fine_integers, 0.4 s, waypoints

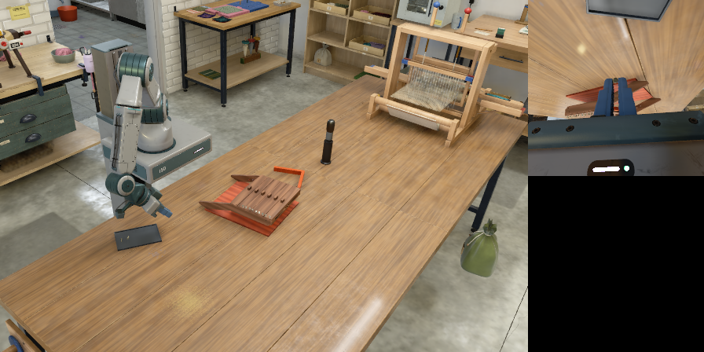R 388 -237 851, 19 61 -77, -96 28 -1, 6. Base. Camera 1400 -1061 1863, -50 67 -55, 79 62 4
38782,-23741,85118,-15148,20232,5416,605,0,0,0

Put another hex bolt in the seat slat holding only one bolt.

41619,-18776,87329,-19843,19414,4675,0,4,1,2
